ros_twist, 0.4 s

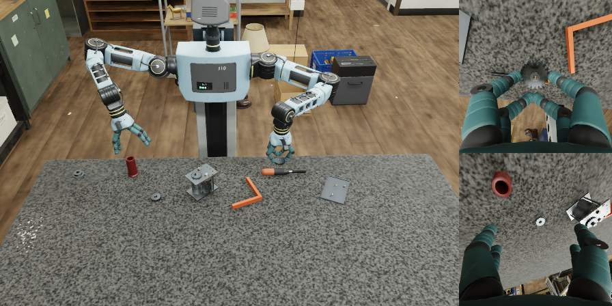R 391 -330 205, 23 28 -93, -3 96 28, 112, tips 19 -66 131, 19 66 131, -19 66 131, -19 -66 131. L 414 262 152, -4 0 -100, 11 -99 -1, 36, tips 19 25 130, 19 -27 130, -19 -8 128, -19 1 127. Base. Camera 1597 44 1146, -77 1 -63, 2 100 0

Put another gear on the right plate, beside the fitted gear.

right_twist: {linear: {x: 0.000, y: -0.001, z: 0.000}, angular: {x: 0.00, y: 0.00, z: 0.00}}
right_gripper: {position: 0.112}
right_thumb: {thumb_x: 0.000, thumb_y: 0.000, thumb_z: 0.000}
right_index: {index_x: 0.000, index_y: 0.000, index_z: 0.000}
right_middle: {middle_x: 0.000, middle_y: 0.000, middle_z: 0.000}
right_ring: {ring_x: 0.000, ring_y: 0.000, ring_z: 0.000}
left_twist: {linear: {x: -0.016, y: -0.033, z: 0.060}, angular: {x: 0.00, y: 0.00, z: -0.07}}
left_gripper: {position: 0.022}
left_thumb: {thumb_x: 0.000, thumb_y: 0.000, thumb_z: 0.000}
left_index: {index_x: 0.000, index_y: 0.000, index_z: 0.000}
left_middle: {middle_x: 0.000, middle_y: 0.000, middle_z: 0.000}
left_ring: {ring_x: 0.000, ring_y: 0.000, ring_z: 0.000}
cmd_vel: {linear: {x: 0.000, y: 0.000}, angular: {z: 0.000}}
